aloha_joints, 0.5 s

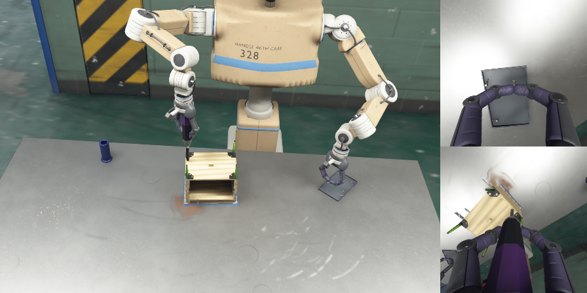R joints 117 37 -117 106 -74 20 -74, 380 -282 283, -5 3 -100, -64 -77 1, 26, tips 0 -26 145, 0 17 146. L joints 35 39 -48 90 -79 -39 165, 358 280 39, 10 -10 -99, -69 -73 0, 0, tips 0 8 129, 0 -6 130. Torso joints 581. Base. Camera 1726 -138 1416, -75 -1 -66, -4 100 3
[0.603, 0.673, -0.839, 1.573, -1.377, -0.676, 2.882, 0.00, 0.000, 0.008, 0.129, 0.000, -0.006, 0.130, 2.034, 0.652, -2.048, 1.841, -1.283, 0.346, -1.296, 0.21, 0.000, -0.026, 0.145, 0.000, 0.017, 0.146, 0.581, 0.000, 0.000, 0.000]

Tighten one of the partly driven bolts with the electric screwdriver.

[0.604, 0.672, -0.839, 1.571, -1.377, -0.676, 2.881, 0.00, 0.000, 0.006, 0.128, 0.000, -0.002, 0.127, 2.017, 0.653, -2.051, 1.841, -1.272, 0.329, -1.295, 0.09, 0.000, 0.001, 0.135, 0.000, -0.020, 0.124, 0.581, 0.000, 0.000, 0.000]
